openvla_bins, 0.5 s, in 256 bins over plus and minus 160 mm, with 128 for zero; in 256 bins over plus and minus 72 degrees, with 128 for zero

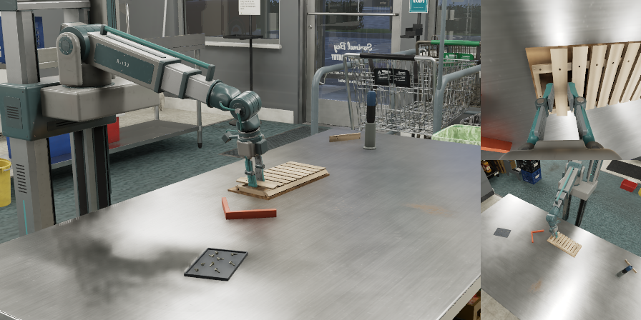R 46 57 1957, 14 91 39, 62 -38 68, 23. Base. Camera 578, -1 -97 -25

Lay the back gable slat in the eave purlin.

128 127 128 128 128 128 102 128 128 128
